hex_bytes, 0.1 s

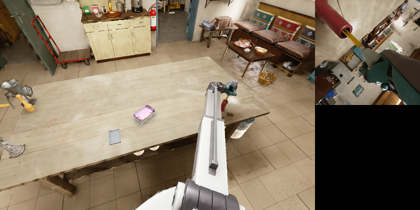R 595 694 765, 93 11 -36, 32 26 91, 0, tips 37 65 102, 19 31 75, 6 29 74, -9 25 71, -20 27 71. Base. Camera 905, 0 73 68, 100 0 0

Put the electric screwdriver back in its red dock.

88C831805800800800FFF800800800800800800800800800800800800800800800800800800
